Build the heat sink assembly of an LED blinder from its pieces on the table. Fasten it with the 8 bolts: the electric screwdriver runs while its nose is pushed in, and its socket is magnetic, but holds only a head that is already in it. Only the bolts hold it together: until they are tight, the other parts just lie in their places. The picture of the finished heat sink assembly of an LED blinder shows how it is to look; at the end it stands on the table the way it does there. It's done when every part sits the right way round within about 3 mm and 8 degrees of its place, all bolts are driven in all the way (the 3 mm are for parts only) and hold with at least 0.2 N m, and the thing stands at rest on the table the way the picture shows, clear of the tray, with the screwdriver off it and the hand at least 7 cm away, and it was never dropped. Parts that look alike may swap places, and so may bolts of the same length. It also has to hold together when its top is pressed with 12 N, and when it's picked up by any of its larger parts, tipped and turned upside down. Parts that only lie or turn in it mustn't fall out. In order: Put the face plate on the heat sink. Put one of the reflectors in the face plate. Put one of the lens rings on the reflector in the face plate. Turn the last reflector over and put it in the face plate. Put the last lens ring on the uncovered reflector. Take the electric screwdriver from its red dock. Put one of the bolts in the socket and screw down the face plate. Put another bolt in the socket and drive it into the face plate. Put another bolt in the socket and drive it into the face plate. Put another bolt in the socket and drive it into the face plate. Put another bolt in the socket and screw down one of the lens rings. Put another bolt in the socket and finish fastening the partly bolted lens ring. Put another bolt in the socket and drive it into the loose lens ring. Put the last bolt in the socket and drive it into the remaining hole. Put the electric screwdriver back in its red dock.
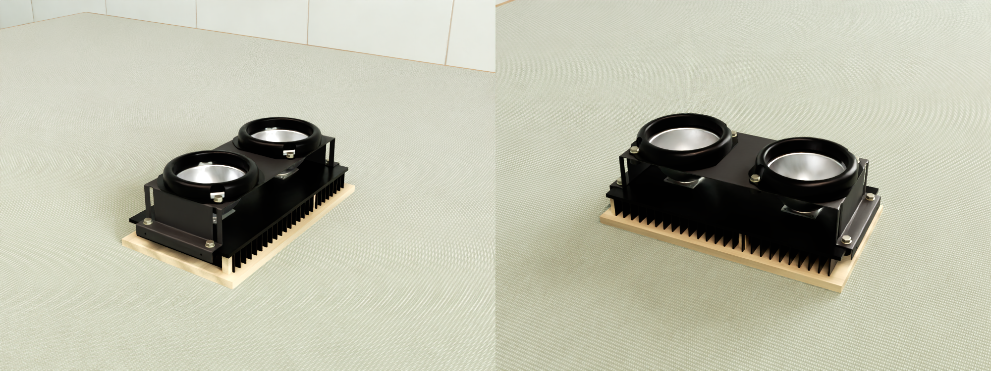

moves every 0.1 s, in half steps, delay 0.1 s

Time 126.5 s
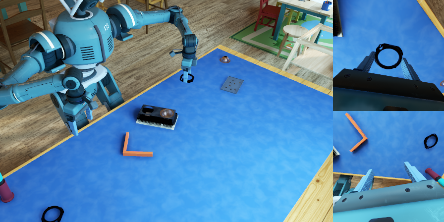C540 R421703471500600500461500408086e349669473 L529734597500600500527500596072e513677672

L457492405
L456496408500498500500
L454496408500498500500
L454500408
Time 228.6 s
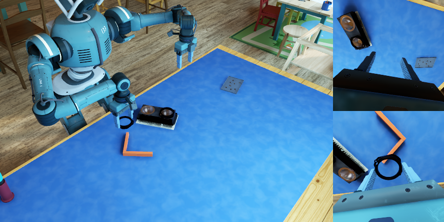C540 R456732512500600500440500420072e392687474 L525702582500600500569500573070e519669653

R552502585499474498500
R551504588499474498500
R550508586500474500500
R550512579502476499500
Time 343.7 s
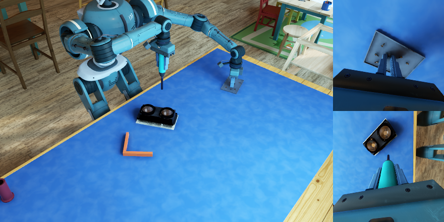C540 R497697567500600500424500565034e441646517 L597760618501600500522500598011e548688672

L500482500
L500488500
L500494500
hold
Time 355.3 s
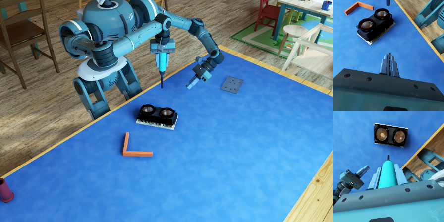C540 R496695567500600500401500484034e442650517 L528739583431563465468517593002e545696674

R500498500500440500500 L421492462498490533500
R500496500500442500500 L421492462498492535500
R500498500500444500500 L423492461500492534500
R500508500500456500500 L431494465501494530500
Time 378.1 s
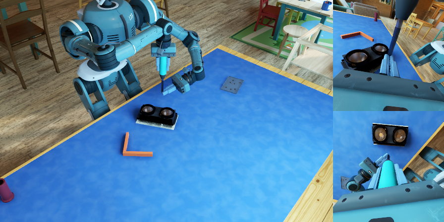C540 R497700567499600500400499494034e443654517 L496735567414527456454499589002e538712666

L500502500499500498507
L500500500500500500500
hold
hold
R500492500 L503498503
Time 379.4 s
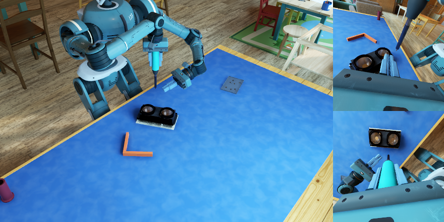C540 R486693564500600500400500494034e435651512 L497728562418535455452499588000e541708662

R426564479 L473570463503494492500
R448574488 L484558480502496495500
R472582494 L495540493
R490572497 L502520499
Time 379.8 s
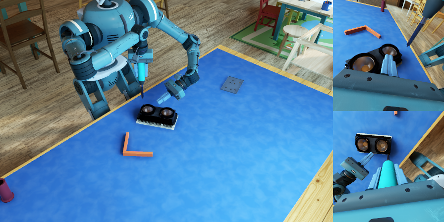C540 R471706560501600500400501494034e422658504 L490741554421541454449499586000e538712654

R499554498
R500532500
R500516500
R500506500
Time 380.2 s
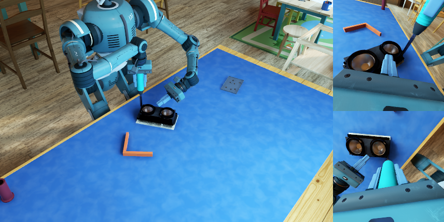C540 R470719559500600500400500494034e421665503 L491744554422541453448499586000e537713654

hold
hold
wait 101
R498496501 L503498501
R498490501 L508496503
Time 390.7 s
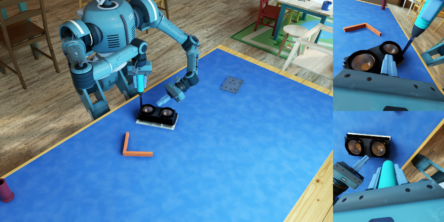C540 R470720559500600500400500494034e421666503 L491744554422541453448499586000e537713654

R500480500 L516492509
R500468500 L530486516
R500452500 L531466518501500497500
R503434501 L514436509503500492500e526456505
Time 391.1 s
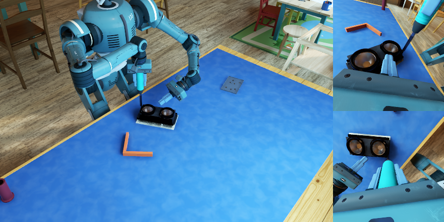C540 R470716559500600500400500494034e421664503 L494742556422541453448499586000e538712656

R501450504503500501500 L492440495509500484500
R501498508507500502500 L469486480514502475500
R501538508510500503500 L463532476516502475500
R500548504 L476550481511500483500
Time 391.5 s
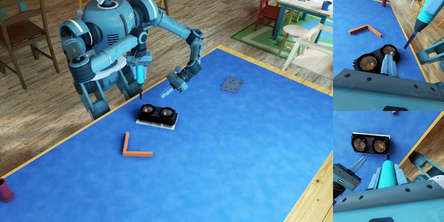C540 R470708560500600502400500494034e421660503 L493733555427552456449500586000e543703654

R499538503 L491548493505500492500
R501524502 L497536499
R500510500 L498518501
L500508500
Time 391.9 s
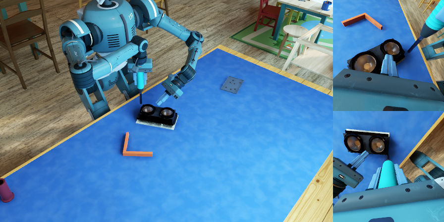C540 R470716561499600505400499494034e421666503 L490742553431560460449500586000e542704649

hold
R500498500
hold
hold
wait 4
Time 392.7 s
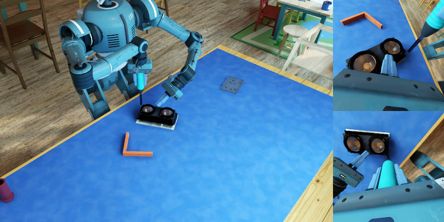C540 R470717561499600505400499494034e421666503 L490744553431560460449500586000e542705649

hold
hold
hold
hold
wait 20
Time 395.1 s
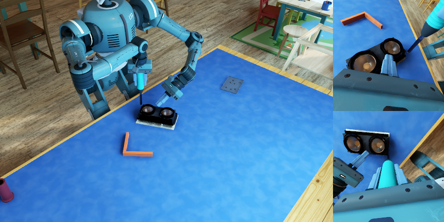C540 R470717561499600505400499494034e421666503 L490744553431560460449500586000e542705649

hold
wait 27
R502498499
R506498498 L501502502
R506500498 L501504502
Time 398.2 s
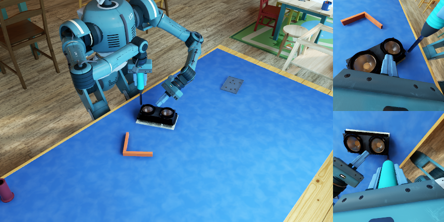C540 R470717561499600505400499494034e421666503 L490744553431560460449500586000e542705649

L501506502
L500506500
R498500501 L500506500
R498502501 L500506500
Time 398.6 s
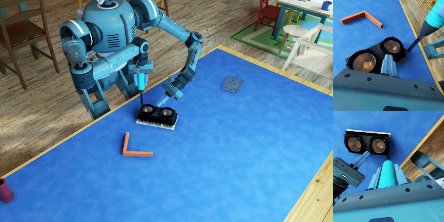C540 R471717560499600505400499494034e421666503 L490744553431560460449500586000e541705649

R500504500e500496500 L499506503
L499506503
R500502500 L501506502
R498502501 L500508500
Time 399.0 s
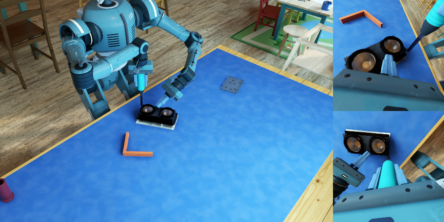C540 R471718560499600505400499494034e421666503 L490745553431560460449500586000e541705649

L500508500
R500500500 L500510500
hold
hold
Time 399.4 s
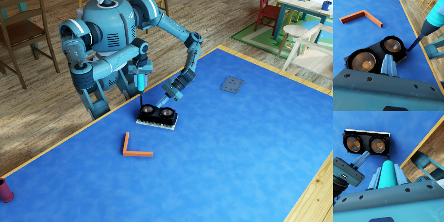C540 R471719561499600504400499494034e421666503 L490746553431560459449500586000e541706649

hold
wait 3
R500500500
R500504500
R500508500
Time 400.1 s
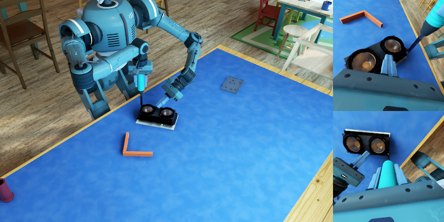C540 R471719561499600504400499494034e421666503 L490746553431560459449500586000e541706649

R502510499
R500510500
R501508502
R499508503
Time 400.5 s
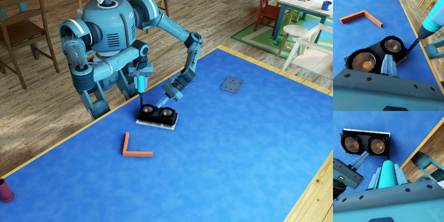C540 R471722561499600504400499494034e421668503 L490746553431560459449500586000e541706649

R500508500
R499508498
R499508498
R499510498
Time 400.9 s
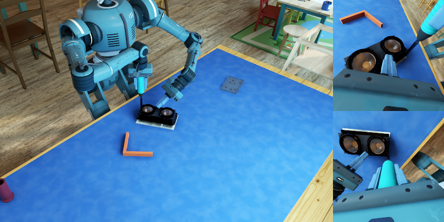C540 R471723561499600505400499494034e421669503 L490746553431560459449500586000e541706649

R501508497
hold
R502506499
R502508499
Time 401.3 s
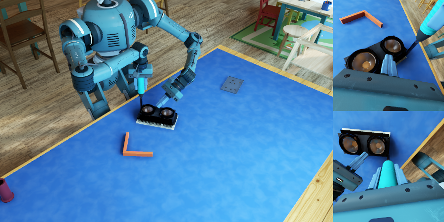C540 R471724561499600505400499494034e421669503 L490746553431560459449500586000e541706649

hold
R500506500
hold
R500508500
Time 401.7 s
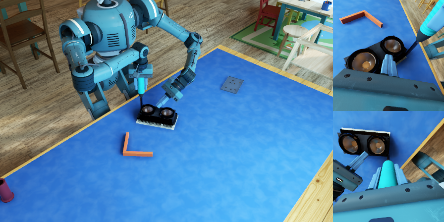C540 R471724561499600505400499494034e421669503 L490746553431560459449500586000e541706649

R499508498
R499508496
hold
hold
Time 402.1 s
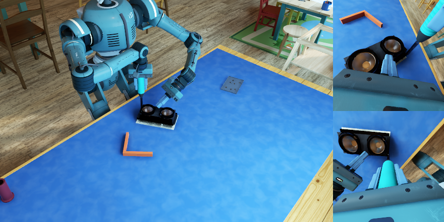C540 R471724561499600505400499494034e421669503 L490746553431560459449500586000e541706649

hold
hold
hold
hold
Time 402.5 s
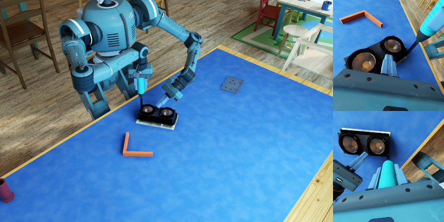C540 R471724561499600505400499494034e421669503 L490746553431560459449500586000e541706649

R501508497
hold
hold
R500508500
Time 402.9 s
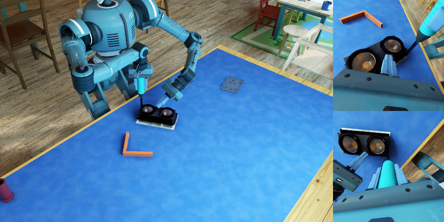C540 R471724561499600505400499494034e421669503 L490746553431560459449500586000e541706649

hold
hold
hold
hold
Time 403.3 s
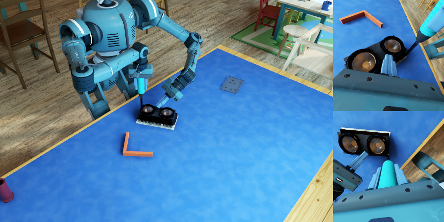C540 R471724561499600505400499494034e421669503 L490746553431560459449500586000e541706649

hold
hold
hold
hold
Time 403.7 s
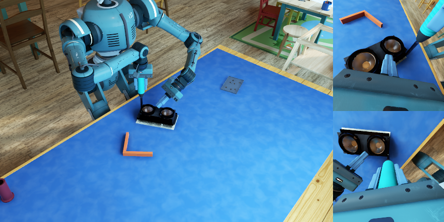C540 R471724561499600505400499494034e421669503 L490746553431560459449500586000e541706649

hold
hold
hold
hold
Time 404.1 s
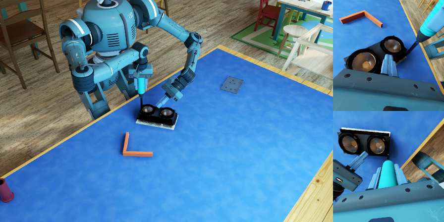C540 R471724561499600505400499494034e421669503 L490746553431560459449500586000e541706649

hold
hold
hold
hold
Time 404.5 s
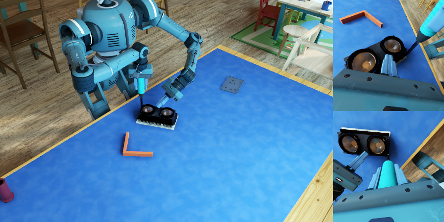C540 R471724561499600505400499494034e421669503 L490746553431560459449500586000e541706649

Re497588510
hold
hold
hold
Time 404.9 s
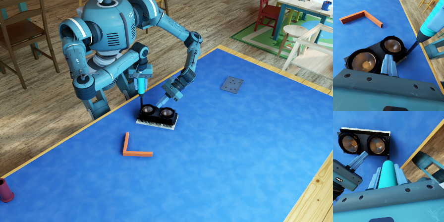C540 R471724561499600505400500494034e421680504 L490746553431560459449500586000e540705649

R499510496
hold
R499508498
hold
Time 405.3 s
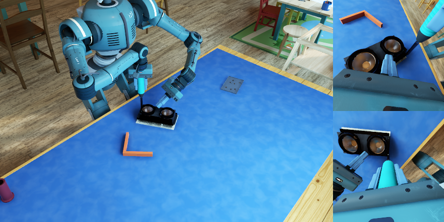C540 R471724561499600505400500494034e420680504 L490746553431560459449500586000e540705649

hold
R500508496
hold
hold
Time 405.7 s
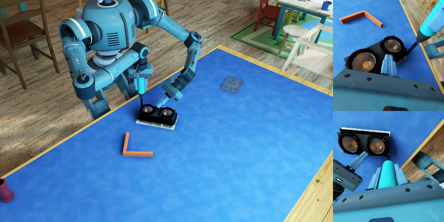C540 R471724561499600505400499494034e421680504 L490746553431560459449500586000e540705649

hold
hold
hold
hold
